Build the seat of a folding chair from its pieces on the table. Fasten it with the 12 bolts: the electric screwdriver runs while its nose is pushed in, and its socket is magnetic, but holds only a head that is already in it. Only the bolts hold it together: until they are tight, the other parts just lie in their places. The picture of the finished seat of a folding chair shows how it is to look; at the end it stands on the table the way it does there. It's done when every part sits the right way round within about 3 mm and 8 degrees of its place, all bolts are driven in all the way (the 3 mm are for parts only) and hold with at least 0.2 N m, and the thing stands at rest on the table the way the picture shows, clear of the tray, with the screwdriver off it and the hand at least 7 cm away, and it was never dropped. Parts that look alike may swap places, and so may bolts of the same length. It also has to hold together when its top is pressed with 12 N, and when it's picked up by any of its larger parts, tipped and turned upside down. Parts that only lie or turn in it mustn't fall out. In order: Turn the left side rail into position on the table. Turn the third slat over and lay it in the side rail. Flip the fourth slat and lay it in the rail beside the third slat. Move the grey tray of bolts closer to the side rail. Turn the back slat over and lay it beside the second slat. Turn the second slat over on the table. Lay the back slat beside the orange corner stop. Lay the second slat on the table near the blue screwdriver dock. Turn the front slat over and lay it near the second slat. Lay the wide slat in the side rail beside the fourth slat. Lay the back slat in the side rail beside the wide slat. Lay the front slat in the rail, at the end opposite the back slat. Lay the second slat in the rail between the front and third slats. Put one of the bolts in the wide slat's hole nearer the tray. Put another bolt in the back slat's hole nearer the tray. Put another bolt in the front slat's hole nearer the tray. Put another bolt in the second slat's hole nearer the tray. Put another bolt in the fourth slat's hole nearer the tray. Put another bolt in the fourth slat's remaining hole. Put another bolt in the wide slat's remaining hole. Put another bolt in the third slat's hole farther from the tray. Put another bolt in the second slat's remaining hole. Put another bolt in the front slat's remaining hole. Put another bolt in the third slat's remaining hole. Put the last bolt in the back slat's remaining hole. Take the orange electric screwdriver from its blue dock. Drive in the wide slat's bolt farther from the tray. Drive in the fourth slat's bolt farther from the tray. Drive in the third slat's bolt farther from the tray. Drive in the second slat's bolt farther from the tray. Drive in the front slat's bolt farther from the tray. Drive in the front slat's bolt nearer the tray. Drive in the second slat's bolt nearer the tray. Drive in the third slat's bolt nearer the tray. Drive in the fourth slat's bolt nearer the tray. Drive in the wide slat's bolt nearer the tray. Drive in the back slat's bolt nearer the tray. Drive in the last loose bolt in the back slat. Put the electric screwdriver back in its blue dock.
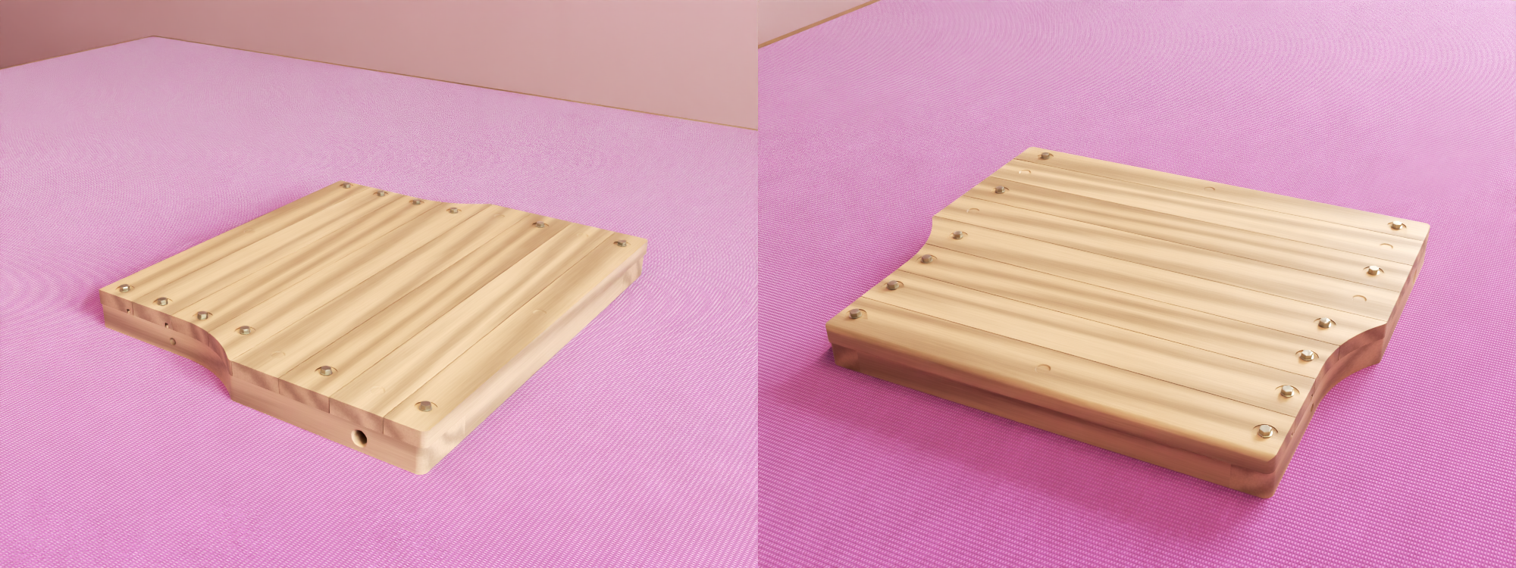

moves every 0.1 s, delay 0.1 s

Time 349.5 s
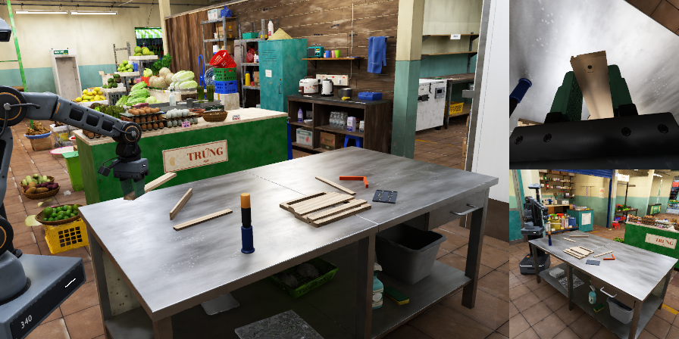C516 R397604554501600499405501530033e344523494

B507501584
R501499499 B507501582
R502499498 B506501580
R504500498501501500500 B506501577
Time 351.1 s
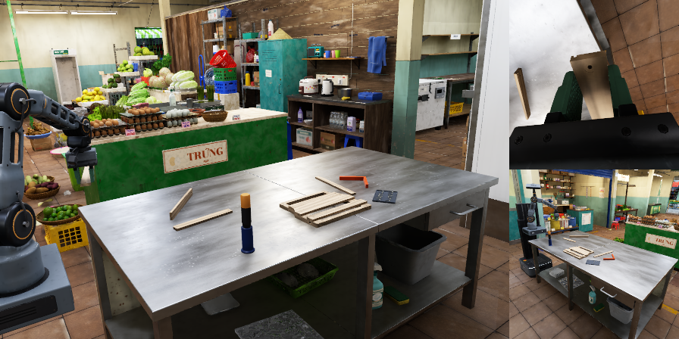C516 R345604591501600500405501468033e336523512

R512500496500503500500
R512500497500503500500
R509500498
R505499498500501500500
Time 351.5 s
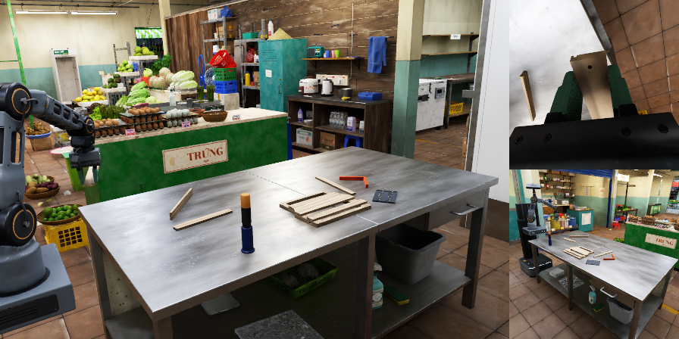C516 R349604590501600499404501471033e337523512

hold
hold
R500500500
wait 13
B504500500
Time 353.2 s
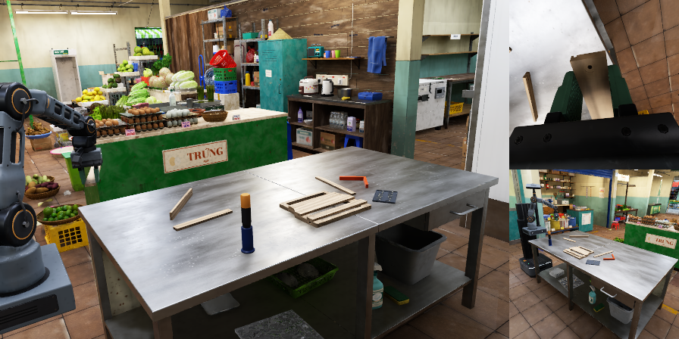C516 R350604590501600499404501472033e338523512

B517500501
R500500501 B532500502
B543500502
B544500501
